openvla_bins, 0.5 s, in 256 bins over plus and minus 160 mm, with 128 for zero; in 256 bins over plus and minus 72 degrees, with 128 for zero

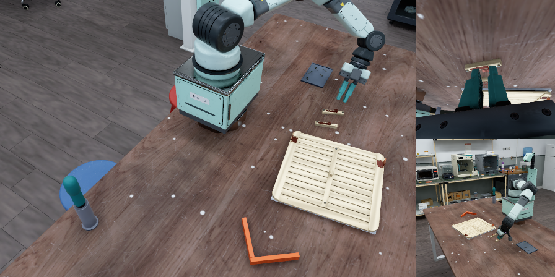R 509 -154 1304, -34 89 30, 91 40 -15, 14. Camera 903, 0 -68 -73

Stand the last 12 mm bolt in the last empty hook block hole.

108 91 149 163 76 118 60
